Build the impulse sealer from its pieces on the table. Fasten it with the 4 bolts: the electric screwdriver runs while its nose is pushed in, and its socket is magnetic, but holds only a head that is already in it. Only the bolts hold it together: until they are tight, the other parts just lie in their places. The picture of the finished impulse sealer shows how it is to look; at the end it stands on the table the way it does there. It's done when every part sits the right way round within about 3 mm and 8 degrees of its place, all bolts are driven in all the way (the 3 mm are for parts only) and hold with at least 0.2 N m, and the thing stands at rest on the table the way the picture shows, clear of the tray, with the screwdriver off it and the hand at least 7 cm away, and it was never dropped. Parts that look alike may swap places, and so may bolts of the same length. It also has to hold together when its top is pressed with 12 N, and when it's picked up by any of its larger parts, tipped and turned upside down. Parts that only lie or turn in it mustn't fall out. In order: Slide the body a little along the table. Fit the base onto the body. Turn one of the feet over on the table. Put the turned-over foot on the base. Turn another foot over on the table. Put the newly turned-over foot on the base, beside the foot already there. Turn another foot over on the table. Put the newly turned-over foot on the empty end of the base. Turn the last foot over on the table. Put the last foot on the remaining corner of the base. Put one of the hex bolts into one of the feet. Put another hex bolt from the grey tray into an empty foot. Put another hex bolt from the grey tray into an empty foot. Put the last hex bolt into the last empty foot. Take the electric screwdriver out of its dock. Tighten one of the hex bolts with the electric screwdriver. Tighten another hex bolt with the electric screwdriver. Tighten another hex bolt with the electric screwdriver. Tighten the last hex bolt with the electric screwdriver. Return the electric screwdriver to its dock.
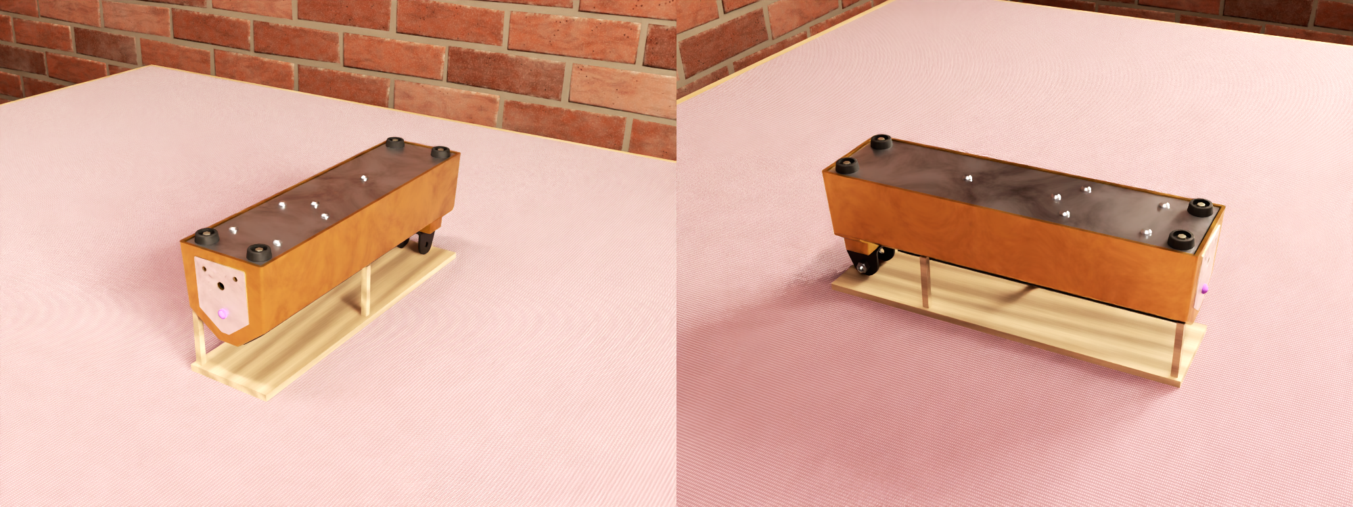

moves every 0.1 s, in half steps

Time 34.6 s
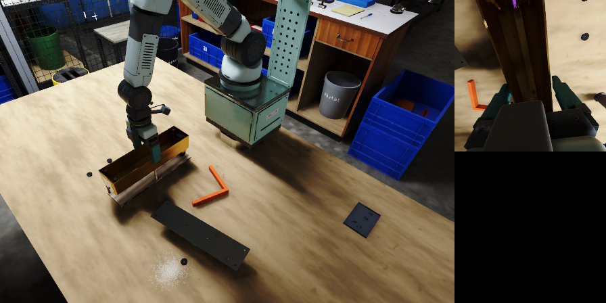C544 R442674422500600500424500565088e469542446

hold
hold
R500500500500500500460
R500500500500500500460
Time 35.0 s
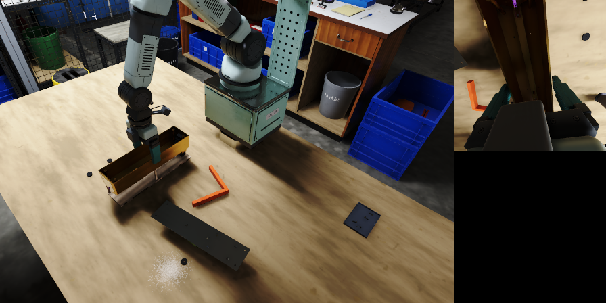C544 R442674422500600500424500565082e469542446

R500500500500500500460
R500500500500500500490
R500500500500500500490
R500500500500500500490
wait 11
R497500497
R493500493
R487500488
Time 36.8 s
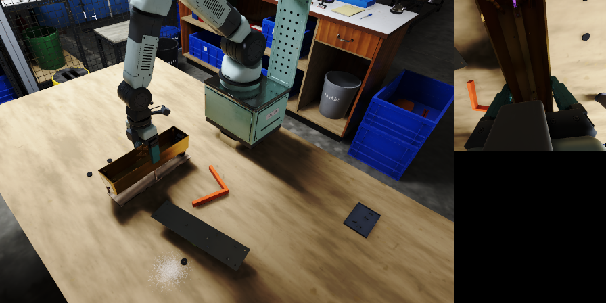C544 R442674422500600501424500565081e469542445

R481500482
R477500481
R475500480
R478500482
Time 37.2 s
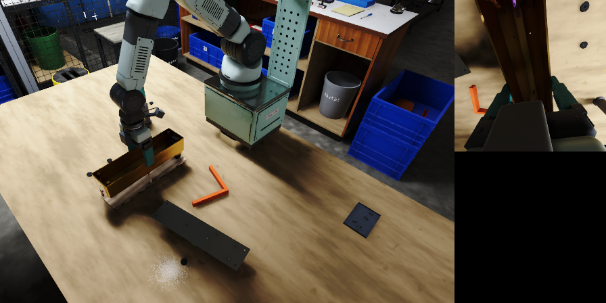C544 R438674419500600501424500565081e468544444

R481502485
R486502489
R491502492497500500514
R494502495
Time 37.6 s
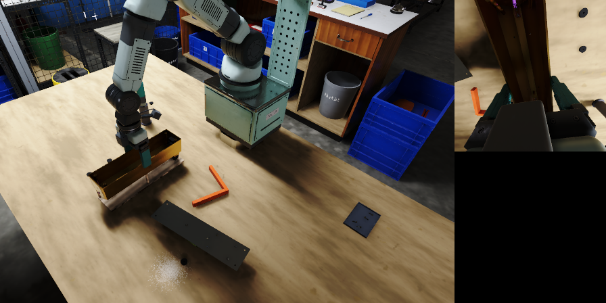C544 R436674417501600501424500565083e467545444

R496502496499500501500
hold
hold
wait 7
R500498500
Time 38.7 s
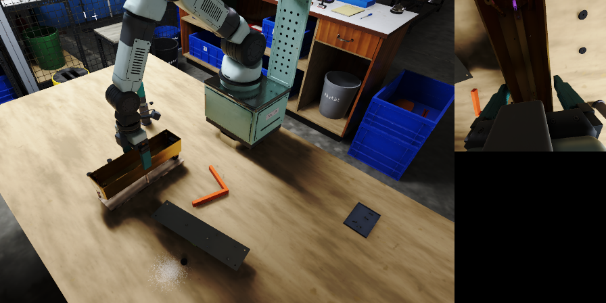C544 R435675417500600500424500565094e466546444

R501488501
R501478501
R500470500
R501470499
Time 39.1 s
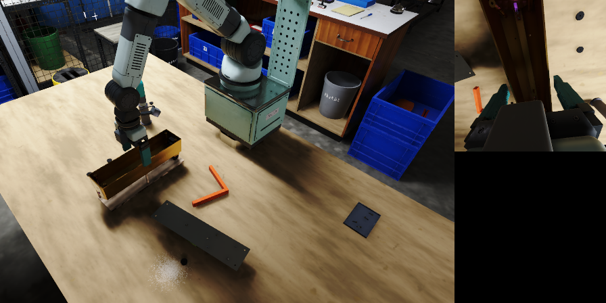C544 R436671417500600500424500565094e468543445

R500476500
R501482501
R500490500
hold
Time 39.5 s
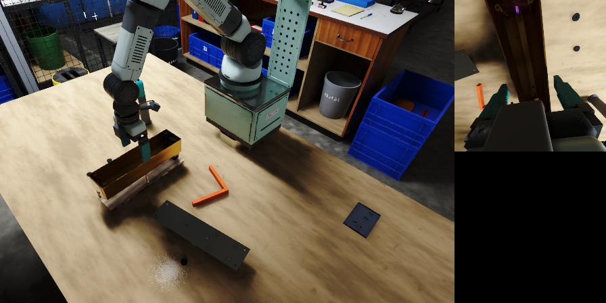C544 R436667417500600500424500565094e470540447

hold
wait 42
R501498499500502500500
R508490491500508500500
R519482480500516500500
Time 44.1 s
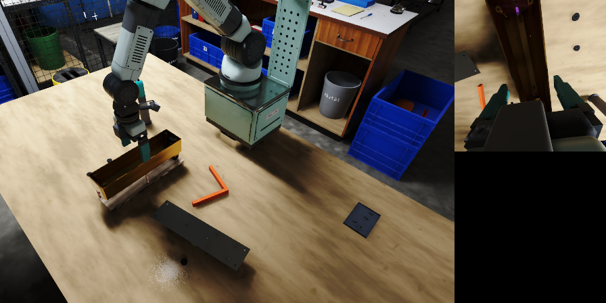C544 R436666416500600500426500567094e471540447

R534480464500526500500
R542484455500534500500
R551492446500538500500
R552500445500538500500
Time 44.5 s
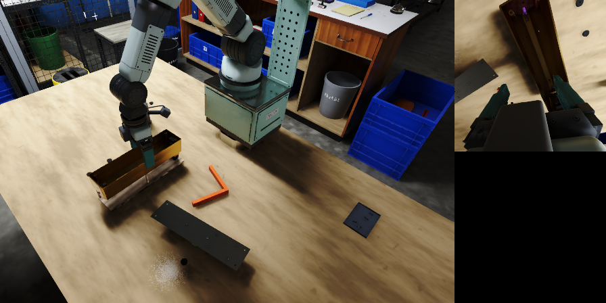C544 R443662408500600500440500580094e479538441

R552506442500538500500
R551510440500538500500
R552512442500536500500
R556516440500538500500
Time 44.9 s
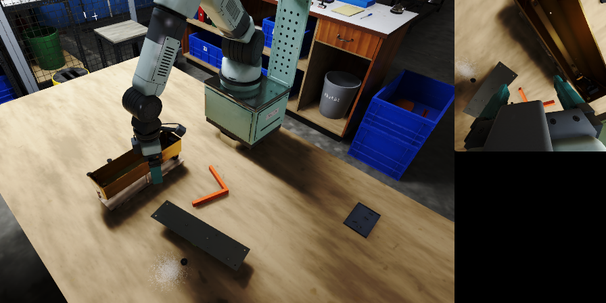C544 R456664394500600500468500595094e488541432

R553518443500538500500
R555522442500538500500
R553522443499538501500
R553522443499538501500
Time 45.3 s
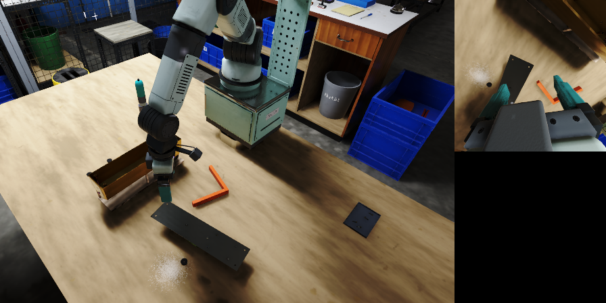C544 R468669382499600501496499600094e498546423

R553524443499538499500
R552526442499538499500
R551528443500538500500
R549528445500538500500
